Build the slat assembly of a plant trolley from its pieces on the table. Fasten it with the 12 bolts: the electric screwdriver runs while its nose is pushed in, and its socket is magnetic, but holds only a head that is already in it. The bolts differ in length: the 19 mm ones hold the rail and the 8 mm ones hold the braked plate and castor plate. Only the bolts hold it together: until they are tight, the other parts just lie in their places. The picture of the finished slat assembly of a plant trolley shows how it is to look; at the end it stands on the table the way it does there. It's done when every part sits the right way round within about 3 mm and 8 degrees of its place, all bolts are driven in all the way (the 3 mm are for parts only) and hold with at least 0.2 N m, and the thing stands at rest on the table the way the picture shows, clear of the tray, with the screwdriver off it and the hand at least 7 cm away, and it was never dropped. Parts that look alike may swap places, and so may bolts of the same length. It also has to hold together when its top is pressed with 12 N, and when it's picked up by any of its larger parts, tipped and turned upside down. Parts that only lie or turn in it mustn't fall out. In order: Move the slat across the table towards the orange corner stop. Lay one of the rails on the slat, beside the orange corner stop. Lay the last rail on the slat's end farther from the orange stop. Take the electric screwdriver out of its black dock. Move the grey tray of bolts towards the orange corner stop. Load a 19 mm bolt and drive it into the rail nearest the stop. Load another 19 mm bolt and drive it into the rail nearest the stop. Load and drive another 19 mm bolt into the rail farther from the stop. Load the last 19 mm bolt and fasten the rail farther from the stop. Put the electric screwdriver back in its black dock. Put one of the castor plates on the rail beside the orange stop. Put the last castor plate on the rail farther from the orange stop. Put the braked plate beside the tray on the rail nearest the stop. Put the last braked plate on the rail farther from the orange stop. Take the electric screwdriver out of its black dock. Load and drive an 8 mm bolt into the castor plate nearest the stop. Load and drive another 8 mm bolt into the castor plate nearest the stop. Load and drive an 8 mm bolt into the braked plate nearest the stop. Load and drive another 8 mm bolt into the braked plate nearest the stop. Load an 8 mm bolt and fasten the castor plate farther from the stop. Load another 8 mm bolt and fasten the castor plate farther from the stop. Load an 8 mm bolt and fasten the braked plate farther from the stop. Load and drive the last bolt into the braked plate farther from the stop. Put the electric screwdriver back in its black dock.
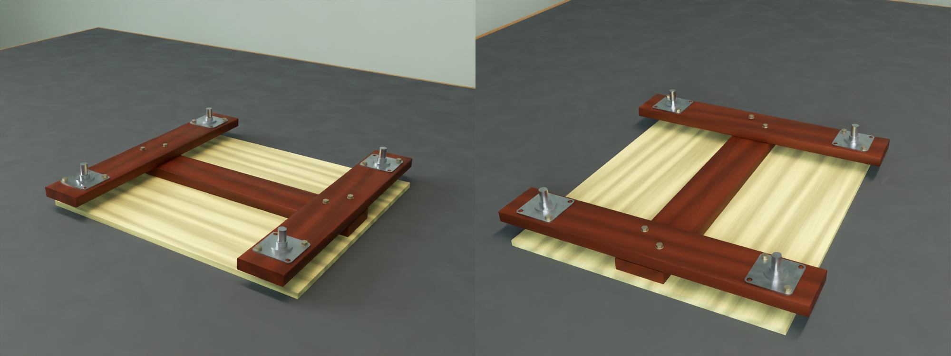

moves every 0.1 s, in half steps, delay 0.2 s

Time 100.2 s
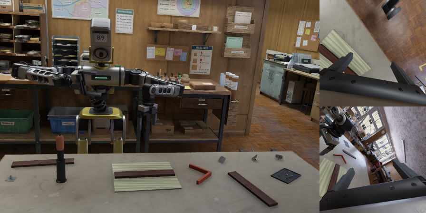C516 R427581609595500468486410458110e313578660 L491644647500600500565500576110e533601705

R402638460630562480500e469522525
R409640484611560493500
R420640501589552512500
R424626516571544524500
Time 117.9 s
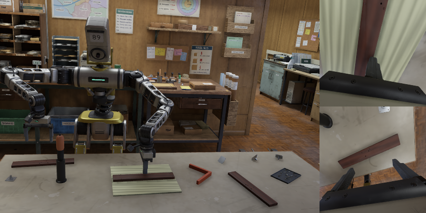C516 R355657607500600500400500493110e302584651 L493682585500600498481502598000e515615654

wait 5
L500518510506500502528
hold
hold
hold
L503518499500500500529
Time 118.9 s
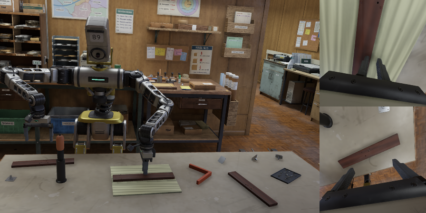C516 R355657607500600500400500493110e302584651 L492682587500600500481500598027e515615654

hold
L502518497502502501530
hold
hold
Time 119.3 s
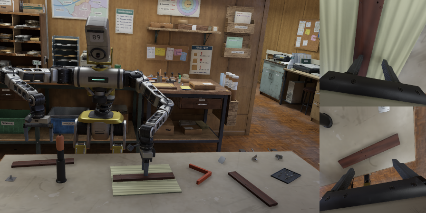C516 R355657607500600500400500493110e302584651 L492682587500600499481501598055e515615655

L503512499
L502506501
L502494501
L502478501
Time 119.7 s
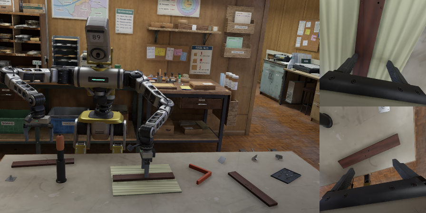C516 R355657607500600500400500493110e302584651 L492683587500600499481501598084e515615655

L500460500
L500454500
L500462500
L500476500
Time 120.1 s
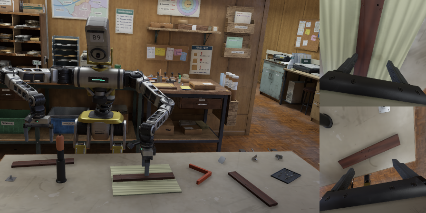C516 R355657606500600500400500493110e302584651 L492678587500600500482500598084e516614654

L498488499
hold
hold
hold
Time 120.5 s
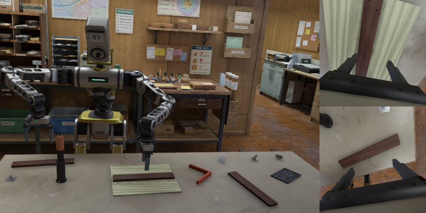C516 R355657606500600500400500493110e302584651 L492672587499600500482500598084e517611654

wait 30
L499500494
L497500486500498500500
L499500477
L501500474
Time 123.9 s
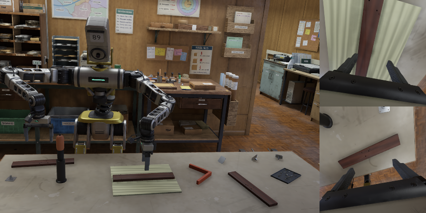C516 R355657606500600500400500493110e302584651 L492672586499600500482500598084e516611654

L499498473498498499500
L499498477
L499498484
L499498494500500500500
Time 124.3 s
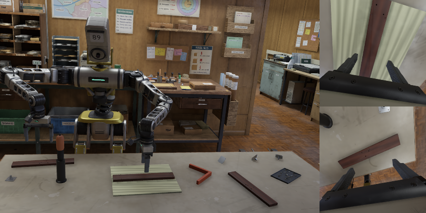C516 R355657606500600500400500493110e302584651 L492672581499600500480500598084e512611650

hold
L500500500
hold
hold
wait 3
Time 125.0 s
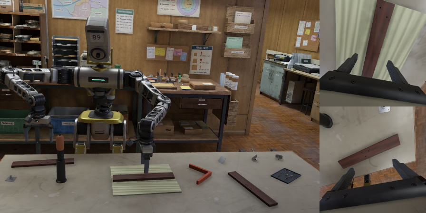C516 R355657606500600500400500493110e302584651 L492672579500600500480500598084e510610649

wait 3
L500502500
L500508500
L500518500
L501528498
L500536500500502500500
L499542502
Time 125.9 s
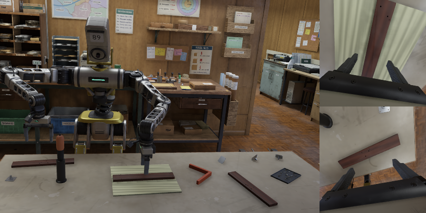C516 R355657606500600500400500493110e302584651 L492675579500600500480500598084e510611649

L500538500
L500528500
L500518500
L501510498
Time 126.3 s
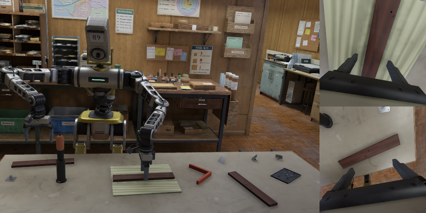C516 R355657606500600500400500493110e302584651 L492683579500600500480500598084e508614648

L501504498
hold
L500500500500500500472
hold
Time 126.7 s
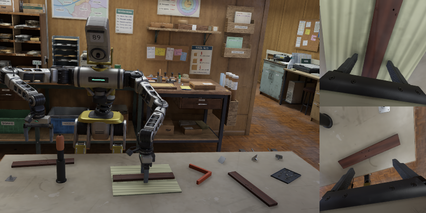C516 R355657606500600500400500493110e302584651 L492685579500600500481500598084e507615648

hold
hold
L500500500500500500472
hold
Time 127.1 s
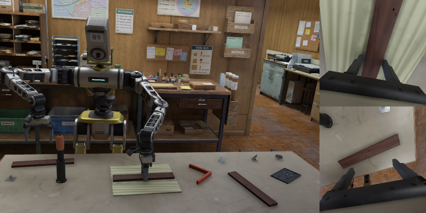C516 R355657606500600500400500493110e302584651 L492685579500600500481500598056e507615648

L498500499500500500490
L498500499500500500490
L498500499500500500490
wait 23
L500492500
L500480500
L502460504
L504444512
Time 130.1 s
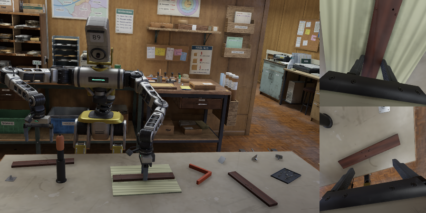C516 R355657606500600500400500493110e302584651 L492684579500600500481500598048e507615648

L510448531
L517464550500502500500
L524484572
L525498587502502501500
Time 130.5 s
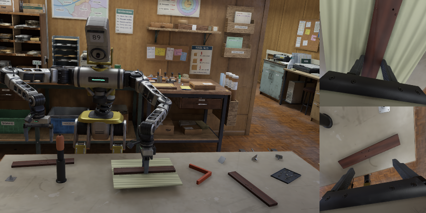C516 R355657606500600500400500493110e302584651 L493675582500600500481500598048e513612651

L523508591502502501500
L519514583502502501500
L514520561
L510526538
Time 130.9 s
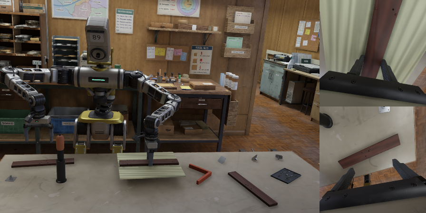C516 R355657606500600500400500493110e302584651 L498674599500600500482500598048e527611665

L505530518
L503532507
L503524499
L501516498
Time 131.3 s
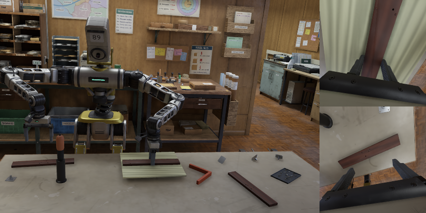C516 R355657606500600500400500493110e302584651 L500680608499600500483500598048e531612672

L499508497
hold
L500498500
hold
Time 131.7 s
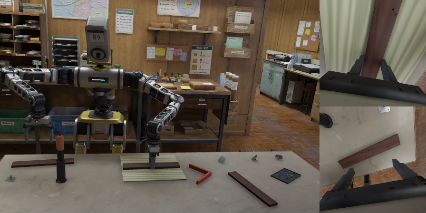C516 R355657606500600500400500493110e302584651 L501684608500600500483500598048e530613672

hold
L500498500
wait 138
L500500500500502500522
hold
hold
hold
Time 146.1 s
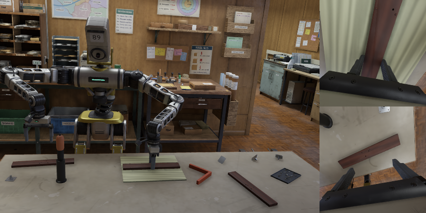C516 R355657606500600500400500493110e302584651 L501684608500600500483500599059e530613672

R502502501500502500500 L499498502
R504504501500512500500 L498494499
R508510498500526500494 L498486499
R515522496500546500500 L501478498
R522532496500564500489 L503472499
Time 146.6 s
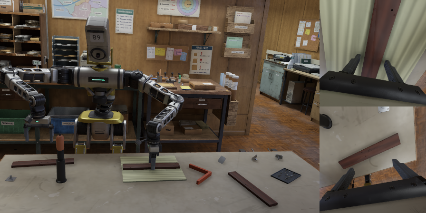C516 R356657607500600500400500497110e302584651 L500684608500600500483500599070e530613672

R531540494500578500500 L501468498
R536542493500588500493e529514471 L500470500
R536544493500592500500 L500478500
R533540494500590500496 L502486501
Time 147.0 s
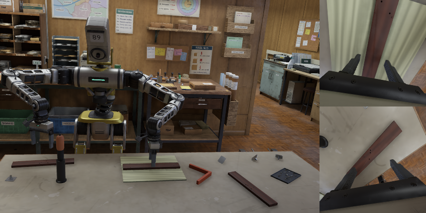C516 R360664606500600501408500540097e305587647 L501678608500600500484500599070e531611672

R528536495498580499500
R521530495498568499500e520512485
R515522496500548500500
R509514497500528500500
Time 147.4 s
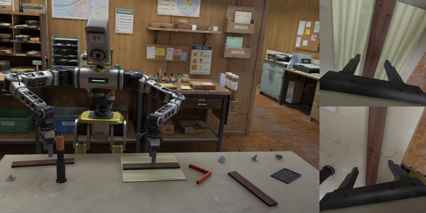C516 R367673604500600500451500587086e311591641 L501675608500600500483500599070e532611672

R506506499500512500500
R500500500500504500503
hold
R500500500500500500495
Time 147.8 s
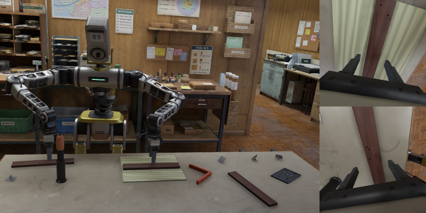C516 R370676604501600500474500597086e314593640 L501675608500600500483500599070e532610672

hold
hold
hold
hold
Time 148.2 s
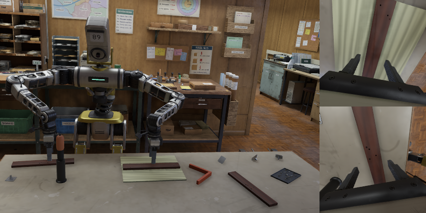C516 R370676604500600500474500597084e314593640 L501675608500600500483500599070e532610672

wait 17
R499504502
R498512503
R495522507
R495530507
R497534505
R501536503
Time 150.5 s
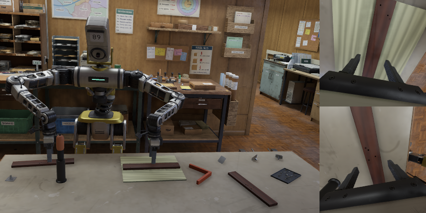C516 R369678604501600501474500597084e314594640 L501675608500600500483500599070e532610672

R500528500498500499500
R500518500
R500508500
hold
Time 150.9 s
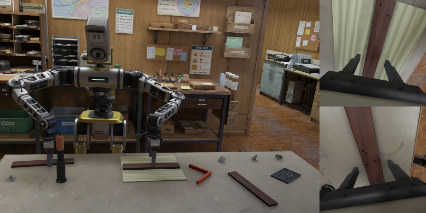C516 R369685605501600500474500597084e315597640 L501675608500600500483500599070e532610672

hold
R500500500500500500472
hold
hold
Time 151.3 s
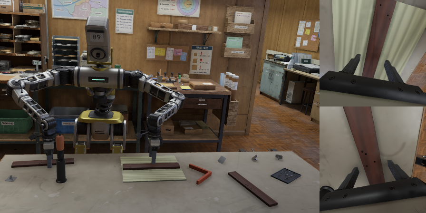C516 R369686605501600500474500597084e315598640 L501675608500600500483500599070e532610672

hold
R500500500500500500472
hold
hold
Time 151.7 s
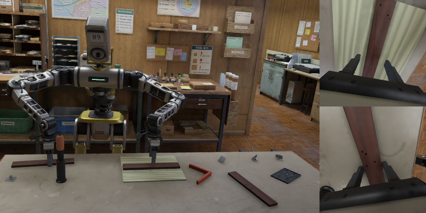C516 R369686605501600500474500597056e315598640 L501675608500600500483500599070e532610672

hold
R500500500500500500490
R500500500500500500490
R500500500500500500490
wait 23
R500496500 L496496499501498503500
R500486500 L489492502500498510500
R503468499501500498500 L478482504503496521500
R507448500502502497500e491472503 L463470508506492533500
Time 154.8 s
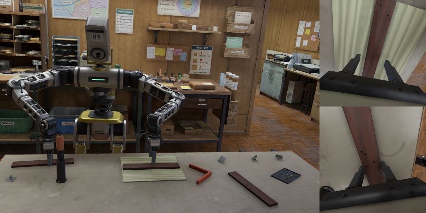C516 R369686605501600500474500597048e315598640 L500675608499600500483499599070e532610672

R517432500505506489500 L449458511506490545505
R534424504510508478500 L442450514507488553500
R554420510515512467500 L437442515508488559497
R569424513520516456500 L431438513509488562500
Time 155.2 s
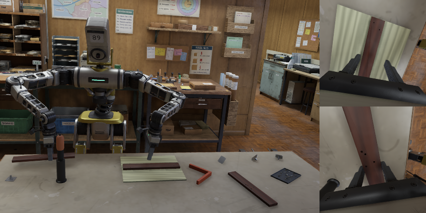C516 R371676605505600502476499597048e313593641 L493669609476597503479492597075e533610675

R577430511524520451500 L431438513509488562500
R576432509524520446500e492510509 L433436513509486562500
R575434507524520446500 L436436512510486560500
R573436506524522446500 L438436513508488559500
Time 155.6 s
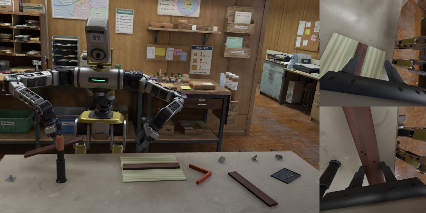C516 R384660607535593513486491599048e309593643 L479656612437577504477476594072e535611679

R575440510524522446500 L439438514507488561503
R577438511524520446500 L441436513509488562500
R577440511523520448500 L446438512508488559500
R574444509523520448500 L454442510507490551500
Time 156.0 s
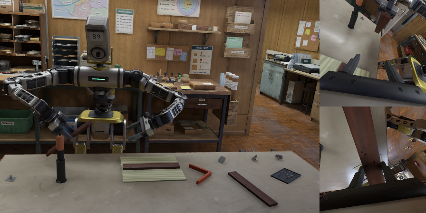C516 R400646609570568519496477597048e308597645 L465642615409542501482461590075e536613684

R572448508523520448500 L466454508505492539500
R571452510523520448500e518580512 L477470506504494527500
R575456507520518456500e531596514 L488486504503496517500
R579460505516514462500e548594508
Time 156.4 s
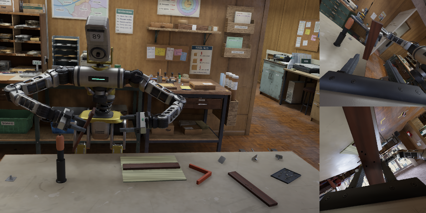C516 R416634611593533516498461592048e309608647 L456630617400507495492452587075e535618688

R581464505511510473500e557568498 L499498502
R576474506507506483500
R560480507504504491500
R542488507
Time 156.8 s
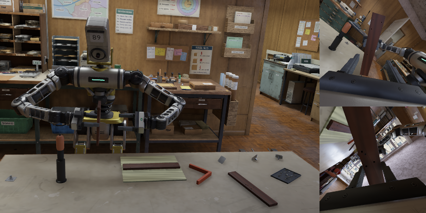C516 R433626612600505508495451587048e319626648 L454628618400500493494450586075e534620689

R524492504501502498500
R511496502
hold
hold
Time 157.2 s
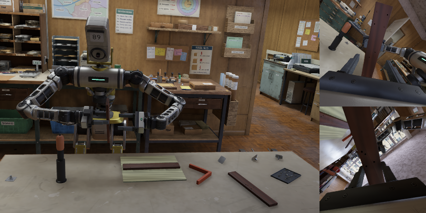C516 R443622613600500506495450586048e325628645 L454628618400500493494450586075e534620689

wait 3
L496500499
L487500498500500500503
L475500498
L465500498500500500493
